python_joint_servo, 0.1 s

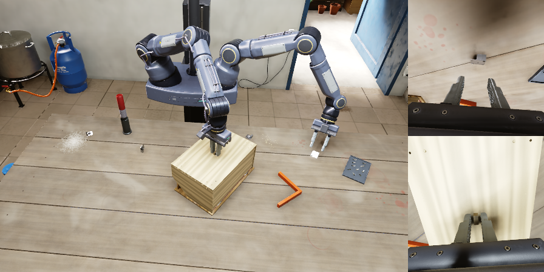R joints -55 82 -45 57 33 66 55, 515 150 168, 0 0 -100, -55 -84 0, 17. L joints 63 50 -13 76 46 50 -131, 330 622 61, 45 -22 -86, 44 90 0, 42. Torso joints 590. Base. Camera 1379 173 1033, -74 -6 -67, -9 100 1
right.servo_j([-0.966, 1.427, -0.787, 0.987, 0.571, 1.150, 0.968])
right.gripper.move(0.017)
left.servo_j([1.103, 0.868, -0.225, 1.324, 0.800, 0.871, -2.278])
left.gripper.move(0.042)
torso.move(0.590)
base.move(0.000, 0.000, 0.000)

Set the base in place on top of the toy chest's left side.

right.servo_j([-0.965, 1.427, -0.787, 0.986, 0.571, 1.151, 0.968])
right.gripper.move(0.020)
